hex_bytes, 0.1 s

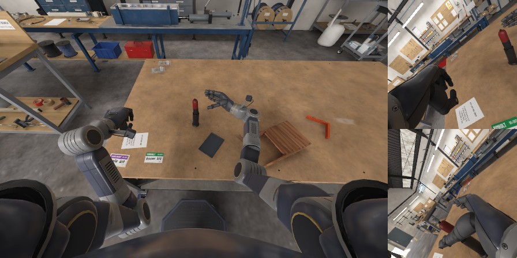R 77 479 530, -100 0 -4, -4 -5 100, 96, tips 15 -12 123, 21 106 124, 4 106 125, -12 107 122, -27 101 104. L -269 444 342, 0 94 34, 0 34 -94, 1, tips 18 -35 107, 19 -59 108, 6 -44 74, -10 -40 66, -22 -39 60. Base. Head 0 55. Camera 698, 0 82 57, 100 0 0

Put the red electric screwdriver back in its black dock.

done
